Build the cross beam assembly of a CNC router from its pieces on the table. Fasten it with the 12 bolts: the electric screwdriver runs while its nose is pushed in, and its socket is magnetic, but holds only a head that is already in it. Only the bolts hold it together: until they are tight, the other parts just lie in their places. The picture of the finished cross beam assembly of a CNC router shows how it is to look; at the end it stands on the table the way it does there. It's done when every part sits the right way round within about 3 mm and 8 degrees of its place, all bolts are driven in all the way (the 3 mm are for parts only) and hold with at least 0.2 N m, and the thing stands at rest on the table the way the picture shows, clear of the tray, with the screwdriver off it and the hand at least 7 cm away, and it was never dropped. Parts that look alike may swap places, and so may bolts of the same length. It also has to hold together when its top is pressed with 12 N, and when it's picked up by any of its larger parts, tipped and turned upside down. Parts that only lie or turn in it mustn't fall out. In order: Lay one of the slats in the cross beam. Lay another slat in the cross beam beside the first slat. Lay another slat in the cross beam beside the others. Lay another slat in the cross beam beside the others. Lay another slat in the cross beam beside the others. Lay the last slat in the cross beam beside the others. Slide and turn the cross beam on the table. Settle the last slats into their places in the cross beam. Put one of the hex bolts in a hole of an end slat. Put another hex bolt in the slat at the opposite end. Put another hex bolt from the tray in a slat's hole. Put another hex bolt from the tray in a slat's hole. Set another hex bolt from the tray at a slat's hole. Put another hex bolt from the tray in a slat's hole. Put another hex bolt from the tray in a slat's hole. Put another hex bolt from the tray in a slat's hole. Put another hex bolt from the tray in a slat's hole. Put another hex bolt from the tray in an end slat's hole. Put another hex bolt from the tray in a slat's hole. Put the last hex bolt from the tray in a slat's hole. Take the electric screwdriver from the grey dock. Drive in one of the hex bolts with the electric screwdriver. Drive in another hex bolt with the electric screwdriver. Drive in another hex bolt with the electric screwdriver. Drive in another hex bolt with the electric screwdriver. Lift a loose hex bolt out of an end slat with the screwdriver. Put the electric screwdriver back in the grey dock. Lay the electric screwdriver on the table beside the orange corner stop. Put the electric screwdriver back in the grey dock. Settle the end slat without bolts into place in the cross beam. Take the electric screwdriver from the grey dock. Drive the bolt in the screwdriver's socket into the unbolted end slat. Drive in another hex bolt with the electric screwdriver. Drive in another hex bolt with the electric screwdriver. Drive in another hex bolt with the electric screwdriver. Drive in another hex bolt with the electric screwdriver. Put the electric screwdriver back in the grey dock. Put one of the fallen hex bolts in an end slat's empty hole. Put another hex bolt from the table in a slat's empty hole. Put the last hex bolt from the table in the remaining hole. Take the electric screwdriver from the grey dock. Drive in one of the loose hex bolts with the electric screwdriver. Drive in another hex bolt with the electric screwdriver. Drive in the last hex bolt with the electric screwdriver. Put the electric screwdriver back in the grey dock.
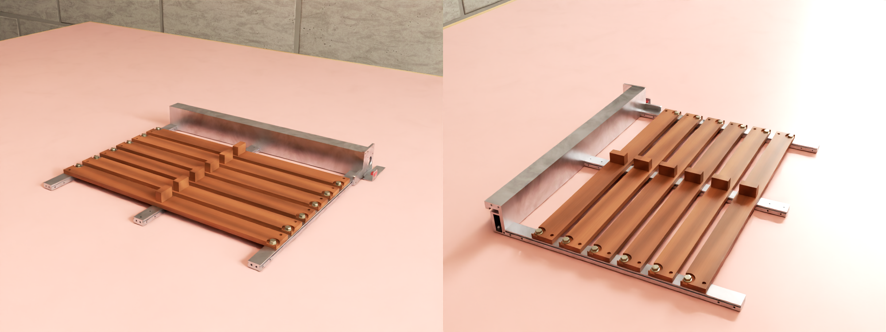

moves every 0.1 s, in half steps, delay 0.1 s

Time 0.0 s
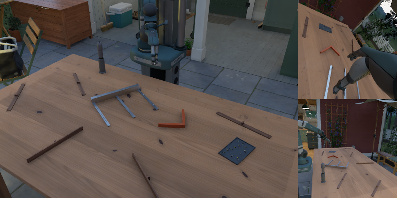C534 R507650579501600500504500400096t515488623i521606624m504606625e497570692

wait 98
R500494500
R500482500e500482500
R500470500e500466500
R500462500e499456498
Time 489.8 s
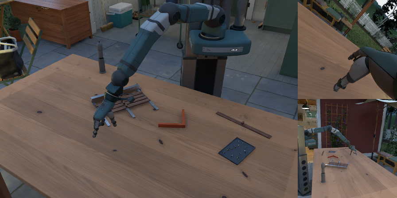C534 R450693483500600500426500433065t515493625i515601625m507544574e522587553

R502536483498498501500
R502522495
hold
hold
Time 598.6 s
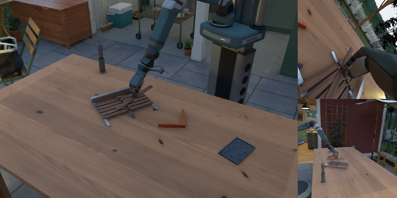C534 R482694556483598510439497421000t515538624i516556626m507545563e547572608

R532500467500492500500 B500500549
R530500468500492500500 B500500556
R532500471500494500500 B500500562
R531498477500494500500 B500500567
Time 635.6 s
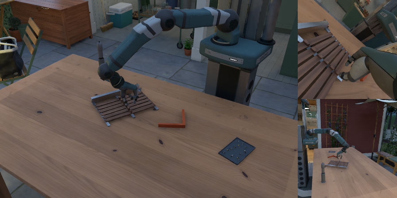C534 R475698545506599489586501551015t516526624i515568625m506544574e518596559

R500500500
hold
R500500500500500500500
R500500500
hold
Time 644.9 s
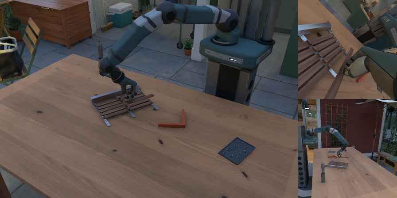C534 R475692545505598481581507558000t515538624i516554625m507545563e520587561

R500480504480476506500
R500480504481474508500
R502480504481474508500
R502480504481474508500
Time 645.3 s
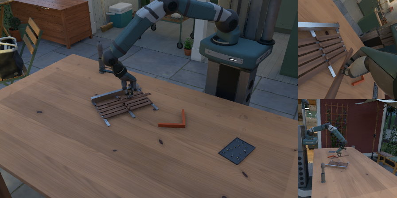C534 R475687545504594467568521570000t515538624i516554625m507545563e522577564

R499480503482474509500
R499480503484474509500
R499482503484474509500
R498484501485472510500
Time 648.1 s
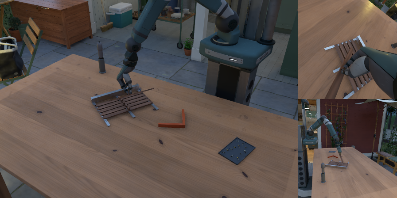C534 R474681544531587461421546540000t515538624i516554625m507545563e534553571

R503520496504468516500
R502518495504470516500
R502518495507470517500
R503518494507468517500
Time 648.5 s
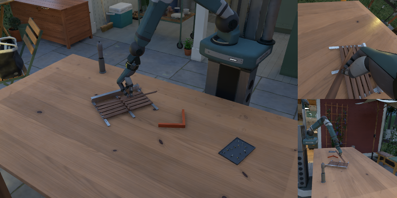C534 R474685543529592472409535520000t515538624i516554625m507545563e533555570

R503518494507468517500
R505518493507470517500
R505516493508470519500
R505516493509468518500
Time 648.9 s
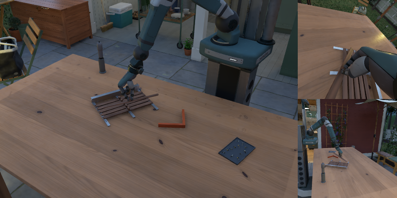C534 R474690542522596483403522499000t515538624i516554625m507545563e532556569

R506518494509470518500
R504520495509470518500
R504522495512470518500
R506522494512470518500
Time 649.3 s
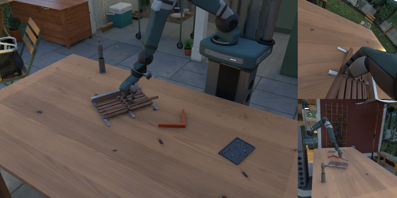C534 R475694542511599495403510477000t515538624i516554625m507545563e531559567

R508522493510474519500
R506518494509476518500
R506516494509480513500
R504510495507488508500
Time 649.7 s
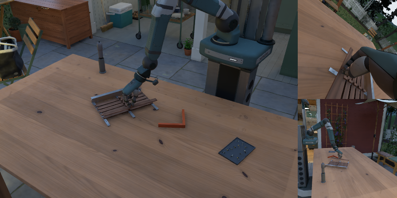C534 R476698541497600504409500458000t515538624i516554625m507545563e529562565

R502504499502494504500
R500502500
hold
R500500500500500500500
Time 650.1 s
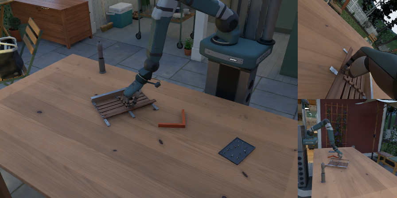C534 R476700541493600507412497453000t515538624i516554625m507545563e529564564

hold
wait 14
R498502501
R496514509502502499500
R494524514503502496500
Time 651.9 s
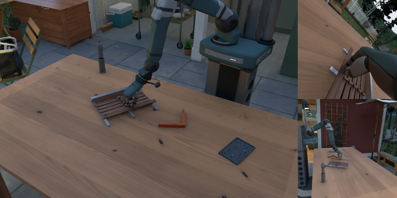C534 R476700541493600507412498453000t515538624i516554625m507545563e528564564

R495526512
R499524507
R499514503
hold
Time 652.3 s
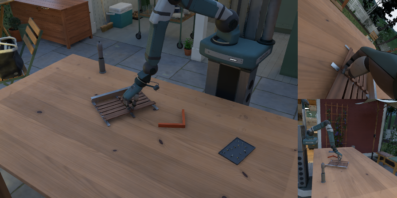C534 R475706543495600509411500454000t515538624i516554625m507545563e526568564

hold
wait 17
R500504500
R500508500499500503500
R499508503
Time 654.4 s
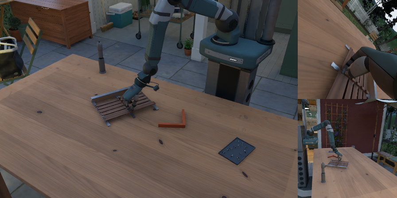C534 R475706543495600509411499454000t515538624i516554625m507545563e525569564

R501506502
R500504500
R500504500
hold
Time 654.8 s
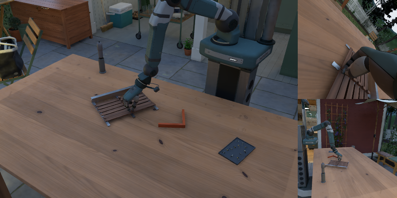C534 R475708543494599508411498454000t515538624i516554625m507545563e525571564

hold
hold
R502500499
R502502499498500501500
R500504500499500503500
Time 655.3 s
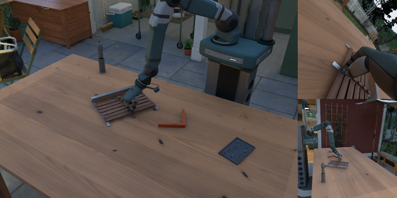C534 R475708543493599508411498454000t515538624i516554625m507545563e525571564

R501504502499500503500
hold
R500502500i501493497
hold
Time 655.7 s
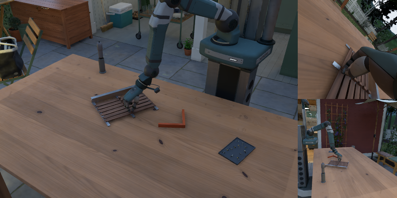C534 R475708543492599507411496454000t515538624i516554626m507545563e524572564

hold
hold
hold
hold
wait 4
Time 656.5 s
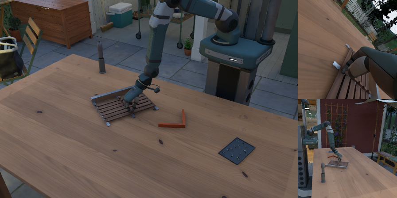C534 R475709543492599507411496454000t515538624i516554625m507545563e524572564

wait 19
Rt501504499i501495499
R501502502t500501500i500499500
Rt500498500i500502500
Rt500496500i500504500
Rt500491500i499508499m500500502
Rt500486500i499512499
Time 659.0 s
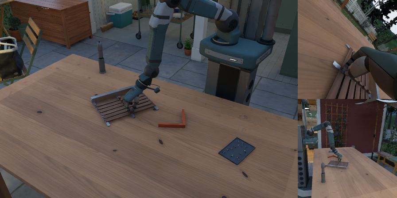C534 R475709544492599507411496454000t515537624i516557626m507545563e524572564

Rt500486500i499509500m500499507
Rt500488500m500497506
Rt500492500m500499506
Rm500500505
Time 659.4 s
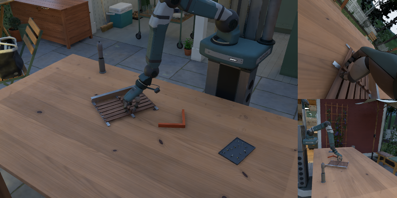C534 R475709544492599508411496454016t515525624i515568625m507543569e524572564

Ri500499500
R500500500t500498501
R500496500t500499501
R500490500t500501501m499500501
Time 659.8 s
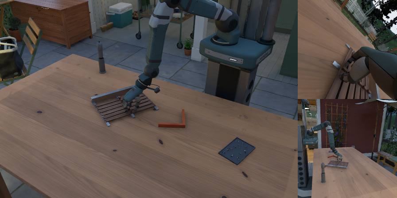C534 R475709544492599508411497454019t515522624i515568625m507543573e524572564

R504482503t500504500
R511476508498502501500t500505500
R517474514
R523482522500502500500
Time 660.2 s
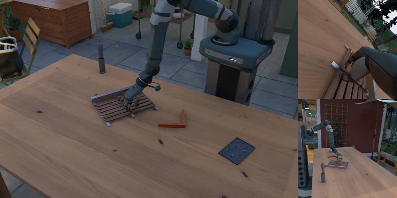C534 R476705544492599507411496454016t515524624i515567625m506543574e526568565

R525490525500502500500
R520494521500502500500
R511494512
R505496504
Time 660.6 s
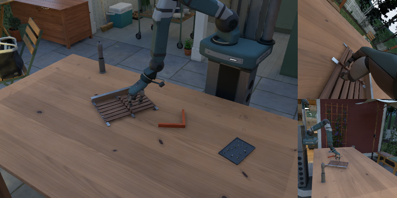C534 R481702549492599507410496456014t515526624i515567625m506543574e527565567

hold
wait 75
Rt501503499i500498500
Rt503512491i500495501
Rt505519474i501486500
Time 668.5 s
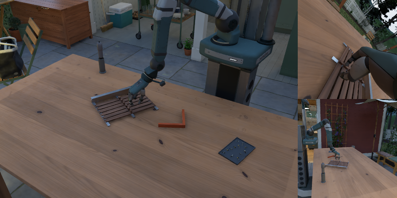C534 R482702549492599508410496456012t515528624i515567625m506543574e527564567

Rt505515464i501484499
Rt503505467
Rt501499482
Rt500499493
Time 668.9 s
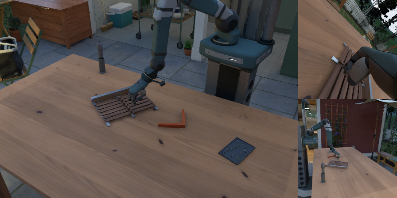C534 R482702549492599508410496456000t521546586i517551625m506543574e527564567

Rt500500497i501496499
Rt500499497
Rt500499498
R500494500500502500500i499500500
R500478500i500501500
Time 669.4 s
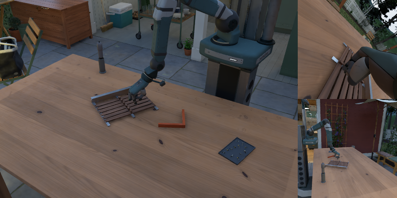C534 R482702549492599508410496456000t521544580i518547624m506543574e527564567

R499458503498504501500i500501500
R497440504495506503500
R491434514493510504500
R479442536493518504500
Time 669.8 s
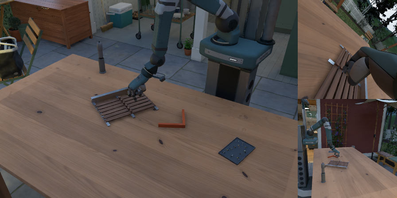C534 R481692550490599505409493460000t521544580i517548624m506543574e533554570

R468458558491524505500
R460480569489528506500
R462494573491528505500
R468500572493524504500
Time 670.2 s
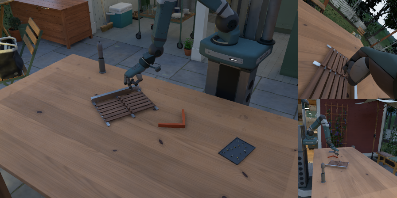C534 R475684560488599500404488475000t521544580i517548624m506543574e534551577

R474500566496518505500
R480498556499514503500
R483498545500510500500
R488500536500508500500
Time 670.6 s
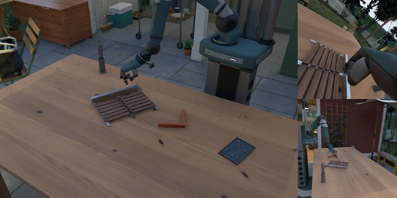C534 R469684573485599498402485490000t521544580i517548624m506543574e532552584

R491500525500506500500
R496500514
hold
hold
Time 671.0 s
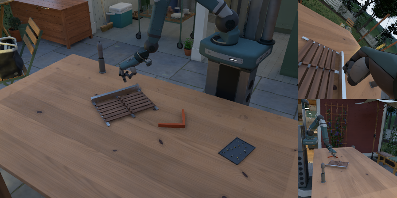C534 R467684579486599499401485494000t521544580i517548624m506543574e532553586

R500500500
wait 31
R498500505
R495500521500504500500
R492500541500510500500
R489500560500514500500
